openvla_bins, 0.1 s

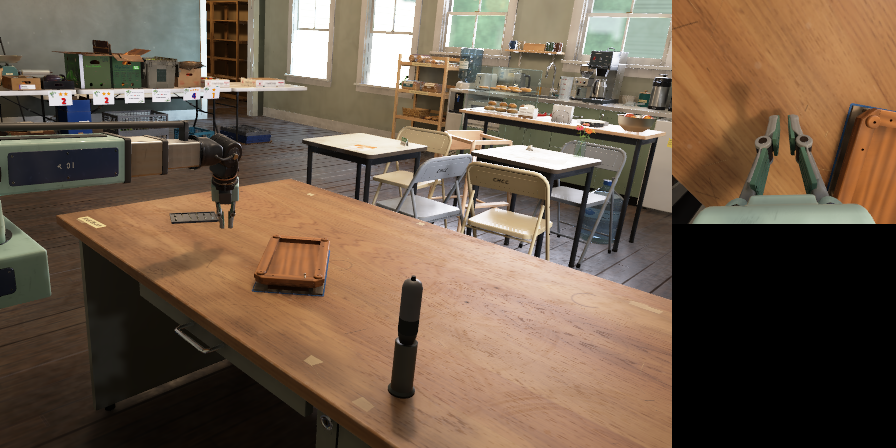R -308 -6 1572, -9 80 59, 98 -2 18, 11. Base. Camera 578, 6 -95 -31

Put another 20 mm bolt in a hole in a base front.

116 127 141 138 129 130 28 128 128 128
